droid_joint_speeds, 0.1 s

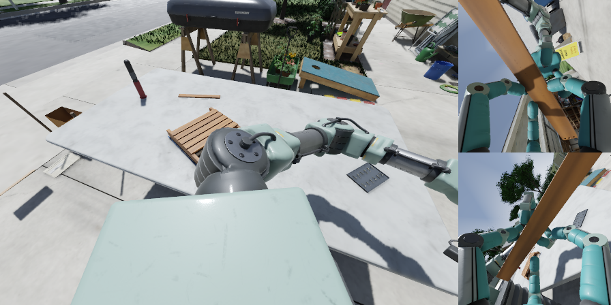R joints 36 47 -37 114 -56 37 -75, 479 -72 1042, 24 96 13, 4 12 -99, 62, tips 0 -39 141, 33 20 141, -34 20 141. L joints 68 30 -68 89 -44 61 86, 481 -58 1061, -26 -97 0, 0 0 -100, 36, tips 0 30 133, 19 -15 131, -19 -15 131. Torso joints 313. Base. Head 85 50. Camera 32 75 1343, 5 63 -77, 100 -9 0

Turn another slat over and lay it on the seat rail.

[0.11, -0.09, -0.13, -0.01, -0.10, -0.11, 0.13, 0.56, 0.000, 0.000, 0.000, 0.000, 0.000, 0.000, 0.000, 0.000, 0.000, 0.00, 0.00, 0.00, 0.01, 0.00, -0.01, 0.00, 0.85, 0.000, 0.000, 0.000, 0.000, 0.000, 0.000, 0.000, 0.000, 0.000, 0.000, 0.000, 0.000, 0.00, 0.00, 0.00]
